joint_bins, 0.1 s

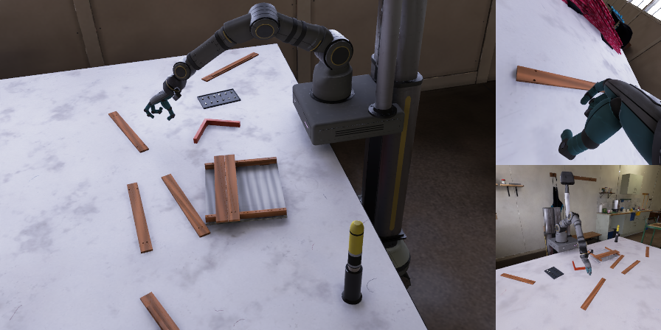R joints -9 53 -24 79 34 16 -7, 648 -81 817, 2 5 -100, 93 -37 0, 31, tips 13 9 95, 13 68 92, 6 36 62. Torso joints 512. Base. Camera 556 1587 1802, -10 -80 -59, -98 16 -6

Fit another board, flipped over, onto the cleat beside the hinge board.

131 133 133 116 122 132 116 50 128 132 127 128 126 127 128 128 128 128 128 128 128
